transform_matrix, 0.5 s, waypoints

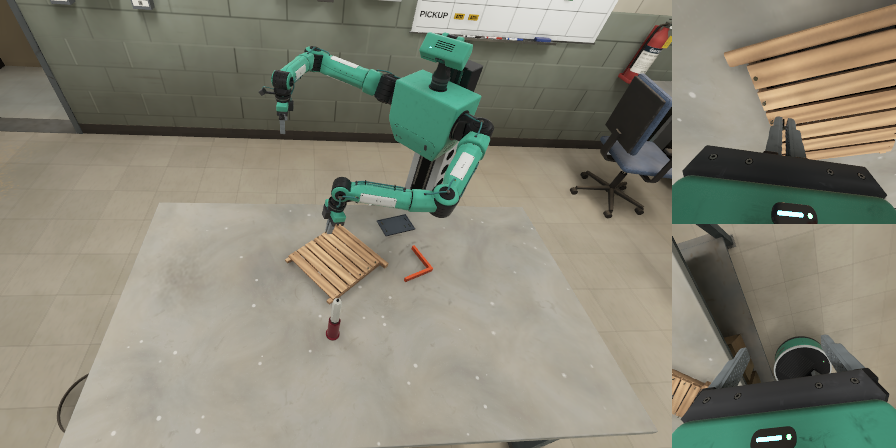R 558 -442 252, 0 0 -100, -69 -73 0, 106. L 736 69 87, 16 -6 -98, 40 92 1, 6. Base. Camera 1427 716 1127, -51 -46 -73, -72 69 8
right matrix: 0.725 -0.688 -0.005 0.558 -0.688 -0.725 -0.002 -0.442 -0.002 0.005 -1.000 0.252; gripper: 0.106
left matrix: -0.902 0.399 0.164 0.736 0.395 0.917 -0.056 0.069 -0.173 0.014 -0.985 0.087; gripper: 0.006
base: 0.000 0.000 0.000

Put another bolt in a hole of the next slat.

left matrix: -0.701 0.643 0.309 0.801 0.597 0.766 -0.239 0.043 -0.390 0.017 -0.921 0.068; gripper: 0.000
